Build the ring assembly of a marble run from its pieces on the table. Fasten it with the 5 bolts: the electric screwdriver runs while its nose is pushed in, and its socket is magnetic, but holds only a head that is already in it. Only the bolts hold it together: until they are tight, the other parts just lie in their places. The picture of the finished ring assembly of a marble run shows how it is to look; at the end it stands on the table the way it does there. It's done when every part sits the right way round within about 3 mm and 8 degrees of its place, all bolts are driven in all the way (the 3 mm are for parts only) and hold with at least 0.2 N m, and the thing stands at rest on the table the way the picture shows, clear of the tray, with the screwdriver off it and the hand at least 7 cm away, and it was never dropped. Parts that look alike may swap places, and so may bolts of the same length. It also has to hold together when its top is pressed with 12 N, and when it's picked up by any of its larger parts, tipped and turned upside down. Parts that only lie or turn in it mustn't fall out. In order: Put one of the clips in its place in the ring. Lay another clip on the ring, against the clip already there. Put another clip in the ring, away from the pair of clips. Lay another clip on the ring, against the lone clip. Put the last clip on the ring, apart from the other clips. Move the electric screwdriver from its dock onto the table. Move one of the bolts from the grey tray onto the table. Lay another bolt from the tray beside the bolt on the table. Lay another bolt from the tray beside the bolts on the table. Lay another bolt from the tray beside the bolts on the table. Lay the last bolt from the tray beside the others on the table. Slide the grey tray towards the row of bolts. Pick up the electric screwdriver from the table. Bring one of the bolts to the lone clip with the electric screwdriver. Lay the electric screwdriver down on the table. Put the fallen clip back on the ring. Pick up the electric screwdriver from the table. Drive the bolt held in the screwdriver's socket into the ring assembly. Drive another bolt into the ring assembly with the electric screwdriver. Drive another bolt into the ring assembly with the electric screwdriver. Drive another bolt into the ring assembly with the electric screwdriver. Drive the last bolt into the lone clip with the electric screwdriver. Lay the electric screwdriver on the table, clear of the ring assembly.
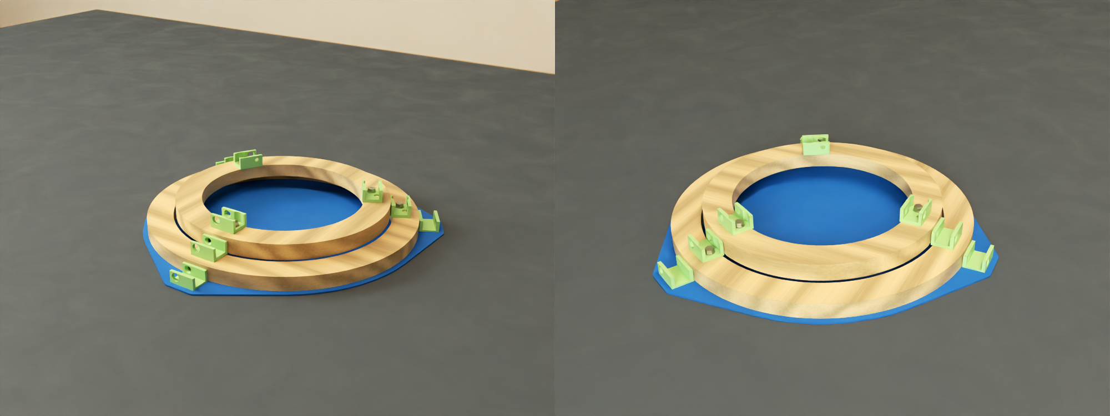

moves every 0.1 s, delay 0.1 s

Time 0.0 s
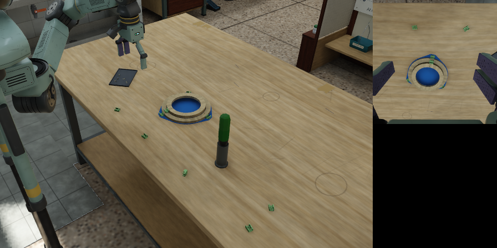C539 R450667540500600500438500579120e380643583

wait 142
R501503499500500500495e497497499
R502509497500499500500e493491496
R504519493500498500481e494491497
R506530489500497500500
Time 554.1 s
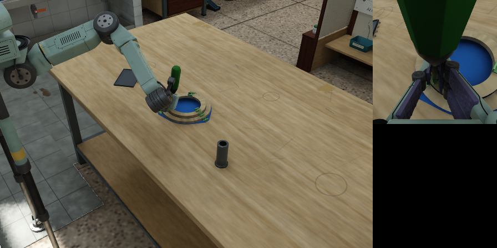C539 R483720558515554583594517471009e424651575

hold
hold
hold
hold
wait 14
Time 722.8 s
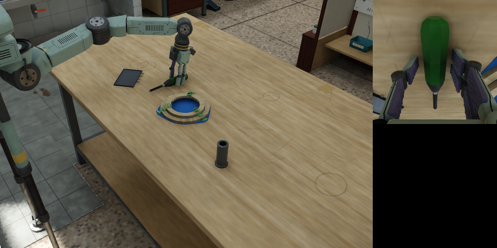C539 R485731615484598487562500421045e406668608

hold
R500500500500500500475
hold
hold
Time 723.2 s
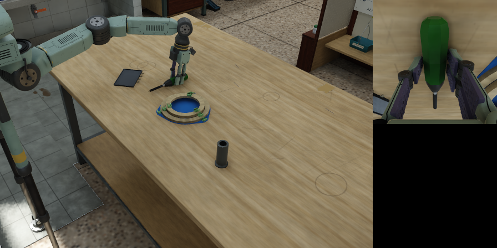C539 R485731615484598487562500421034e406668608

hold
hold
hold
hold
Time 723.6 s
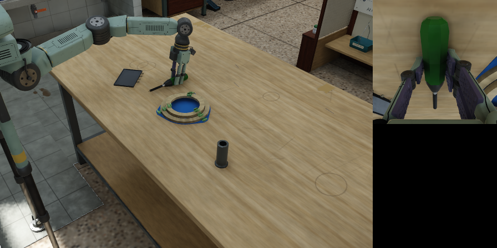C539 R485731615484598487562500421033e406668608

hold
hold
hold
hold
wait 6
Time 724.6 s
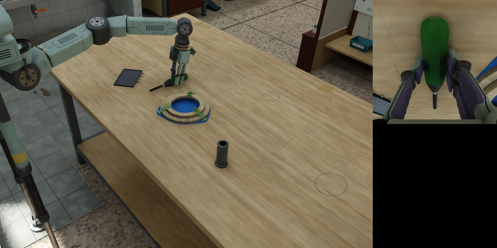C539 R485731615484598487562500421033e406668608

hold
hold
hold
hold
hold
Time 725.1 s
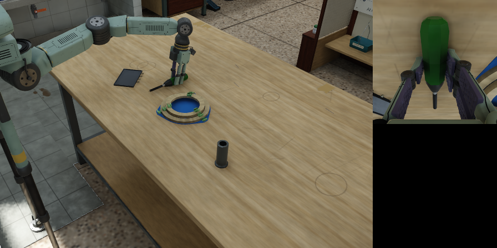C539 R485731615484598487562500421033e406668608

hold
hold
hold
hold
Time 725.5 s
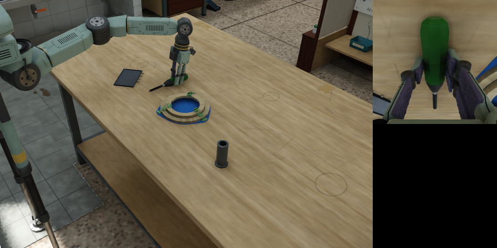C539 R485731615484598487562500421033e406668608

hold
hold
hold
hold
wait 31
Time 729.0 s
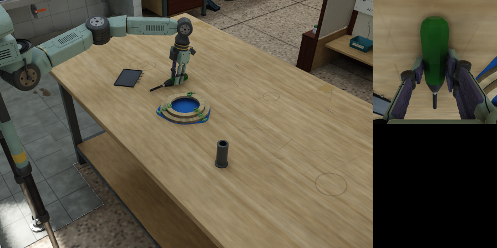C539 R485731615484598487562500421033e406668608

hold
hold
hold
hold
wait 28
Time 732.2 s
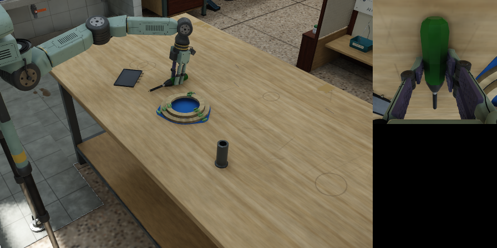C539 R485731615484598487562500421033e406668608

hold
hold
hold
hold
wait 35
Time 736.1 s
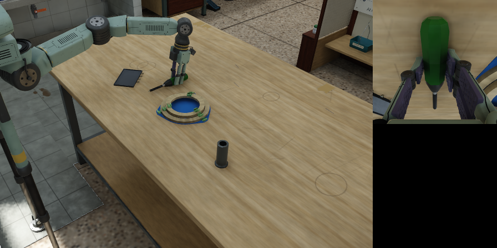C539 R485731615484598487562500421033e406668608

hold
hold
hold
hold
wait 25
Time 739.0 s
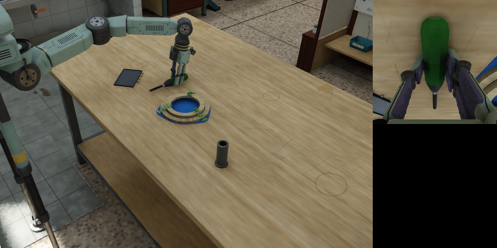C539 R485731615484598487562500421033e406668608

hold
hold
hold
hold
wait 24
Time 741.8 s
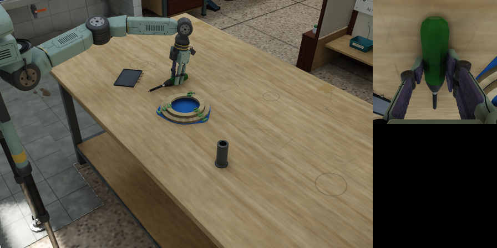C539 R485731615484598487562500421033e406668608

hold
hold
hold
hold
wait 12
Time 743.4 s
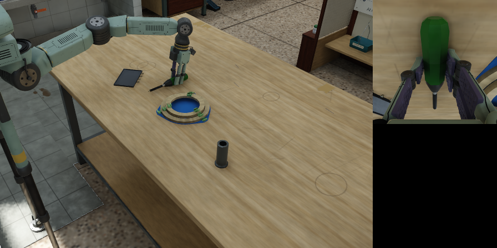C539 R485731615484598487562500421033e406668608

hold
hold
hold
hold
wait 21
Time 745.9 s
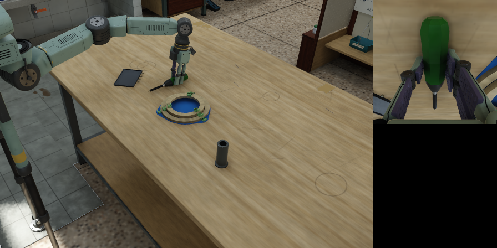C539 R485731615484598487562500421033e406668608

hold
hold
hold
hold
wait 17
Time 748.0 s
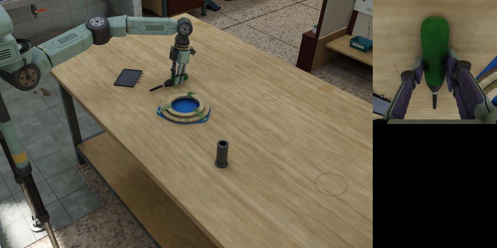C539 R485731615484598487562500421033e406668608

hold
hold
hold
hold
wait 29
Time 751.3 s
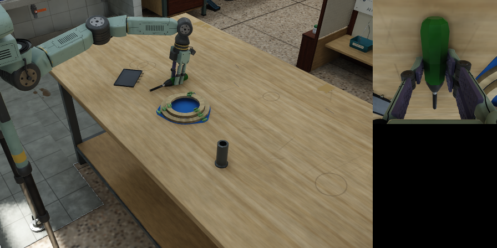C539 R485731615484598487562500421033e406668608

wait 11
R500498500
R500494499
R500487499
R501480499
R501473497502500498500
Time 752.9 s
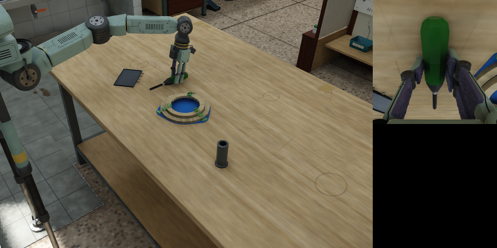C539 R485727615484598487562500421033e406666608

R502469493505499494500
R503466489509499489500
R504466486512498485500
R505469484514498483500e470469512
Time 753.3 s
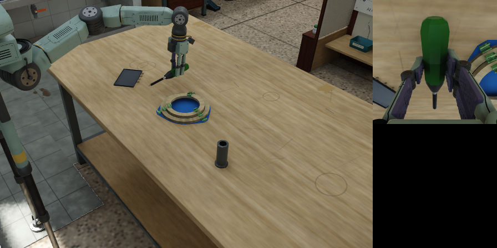C539 R487715611498600499563501423033e397655612

R506471483515498482500e472479512
R506472482515499481500e477490511
R506472481516499481500e481497510
R505473480516498481500e487501508
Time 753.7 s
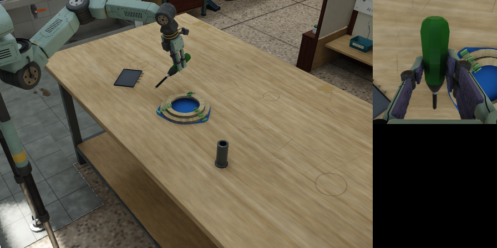C539 R489704604525594522565501424033e387649616

R504474479516498481500e493504506
R504477480517498481500e498507504
R504480481517498481500e502505501
R504483480517498482500e508507498
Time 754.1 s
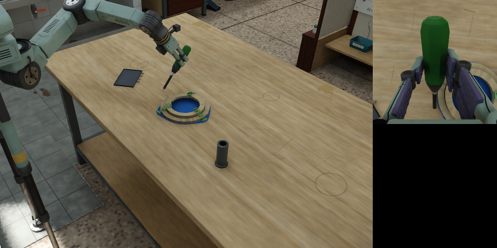C539 R491694596548576544568500426033e385651618

R504484481518498482500
R505486481518498481500
R506488481518498481500
R505493481517498482500
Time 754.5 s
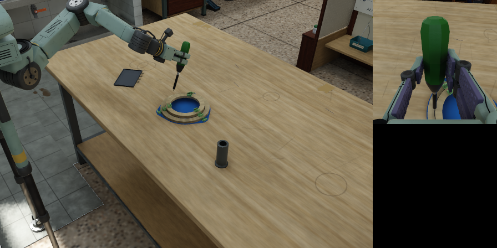C539 R493689588563548561570500428033e391650614

R504496482516498484500
R503498485513499487500
R501499489509499491500
R500500495505499495500
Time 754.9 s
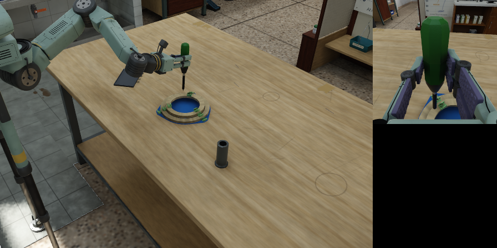C539 R494688582569523569571500430033e398650608

R500500498
R500499500501500500500
hold
hold
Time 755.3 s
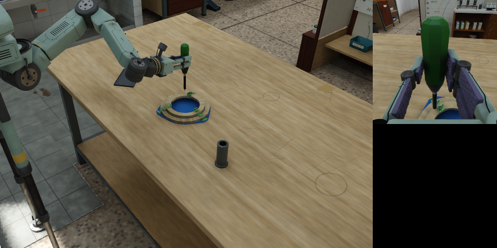C539 R494688581569521570571500430033e399650607

hold
hold
hold
hold
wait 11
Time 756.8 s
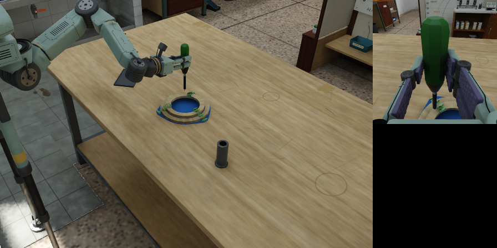C539 R494688581569521570571500430033e399650607

hold
hold
hold
hold
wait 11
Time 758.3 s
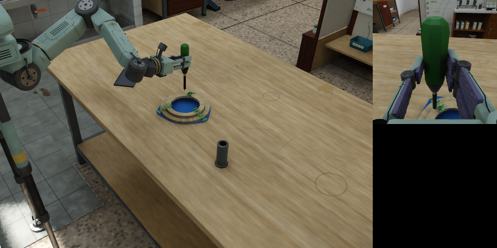C539 R494688581569521570571500430033e399650607

hold
hold
hold
hold
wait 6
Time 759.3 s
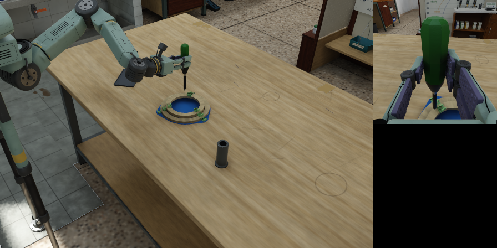C539 R494688581569521570571500430033e399650607

hold
hold
hold
hold
hold
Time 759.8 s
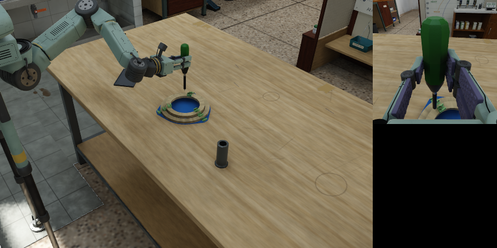C539 R494688581569521570571500430033e399650607

hold
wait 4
R501500499
R504500498
R506502498500500499500
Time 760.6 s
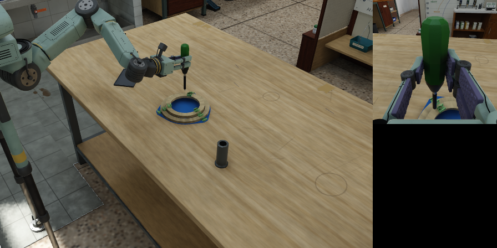C539 R495688581569521570571500430033e400650607

R507504497
R506506497
R505506497
R503505498
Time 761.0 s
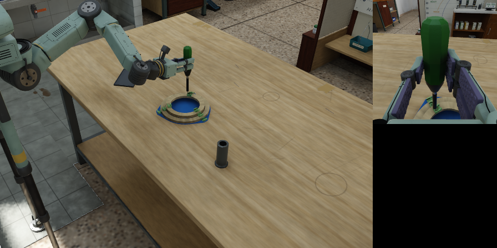C539 R498691580569520570571500430033e402652606

R501504500
R499503500
hold
hold
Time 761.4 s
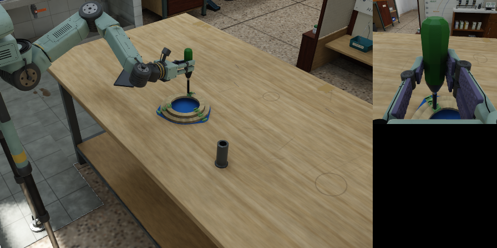C539 R498692580569520570571500430033e403653606

R500499500
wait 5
R499500500
hold
hold
R500500501
